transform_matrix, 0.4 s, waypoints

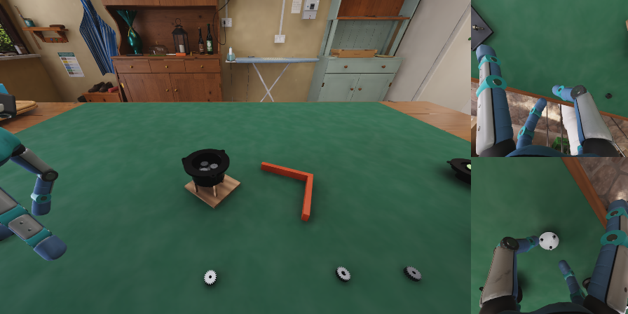R 266 -648 58, 0 0 -100, -2 100 0, 47, tips 0 -30 123, 96 0 108, 0 30 123, -96 0 109. L 299 241 126, 0 0 -100, 87 -50 0, 17, tips 0 15 123, 93 0 111, 0 -15 123, -95 0 110. Base. Head -3 35. Camera 164 -5 297, 82 -5 -57, -6 -100 0
right matrix: -1.000 -0.019 -0.003 0.266 -0.019 1.000 -0.002 -0.648 0.003 -0.002 -1.000 0.058; gripper: 0.047; thumb: 0.000 -0.030 0.123; index: 0.096 0.000 0.108; middle: 0.000 0.030 0.123; ring: -0.096 0.000 0.109
left matrix: 0.500 0.866 0.003 0.299 0.866 -0.500 -0.002 0.241 0.000 0.004 -1.000 0.126; gripper: 0.017; thumb: 0.000 0.015 0.123; index: 0.093 0.000 0.111; middle: 0.000 -0.015 0.123; ring: -0.095 0.000 0.110
base: 0.000 0.000 0.000
head: -0.058 0.612

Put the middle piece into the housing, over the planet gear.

right matrix: -1.000 -0.026 -0.004 0.267 -0.026 1.000 0.003 -0.649 0.004 0.003 -1.000 0.027; middle: 0.000 0.031 0.123
left thumb: 0.000 0.016 0.123; index: 0.096 0.000 0.108; middle: 0.000 -0.016 0.123; ring: -0.097 0.000 0.108
head: -0.057 0.612
